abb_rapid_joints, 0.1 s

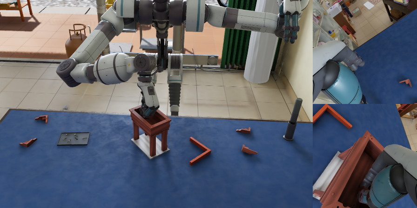R joints 86 32 -62 117 44 -101 28, 650 -46 929, -5 -38 -93, 81 53 -26, 0, tips 23 46 153, 25 69 154, 9 56 78. L joints 41 81 34 114 87 -103 20, 505 555 1299, -1 1 -100, -100 0 1, 119, tips 21 14 152, 30 -130 154, 6 -130 154. Torso joints 436. Base. Camera 1868 103 1803, -83 -6 -55, -7 100 0
T_ROB_R: MoveAbsJ [85.9,31.7,-62.0,117.2,44.4,-101.1,27.6], vmax, fine, tool0;
T_ROB_R: g_MoveTo 0.0;
T_ROB_R: Set_thumb [22.7,45.9,152.7];
T_ROB_R: Set_index [24.7,68.8,154.4];
T_ROB_R: Set_middle [9.1,55.7,78.5];
T_ROB_L: MoveAbsJ [41.3,81.2,33.9,114.2,86.9,-103.0,19.6], vmax, fine, tool0;
T_ROB_L: g_MoveTo 119.0;
T_ROB_L: Set_thumb [21.4,13.5,151.9];
T_ROB_L: Set_index [29.9,-129.6,153.6];
T_ROB_L: Set_middle [5.8,-130.1,154.5];
Set_torso [436.2];
Set_base [0.0,0.0,0.0];

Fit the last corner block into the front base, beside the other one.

T_ROB_R: MoveAbsJ [85.6,32.2,-61.9,117.2,44.4,-100.6,27.2], vmax, fine, tool0;
T_ROB_R: Set_thumb [23.9,53.8,151.0];
T_ROB_R: Set_index [26.1,61.4,152.2];
T_ROB_R: Set_middle [9.1,55.7,78.4];
Set_base [0.0,0.1,0.0];
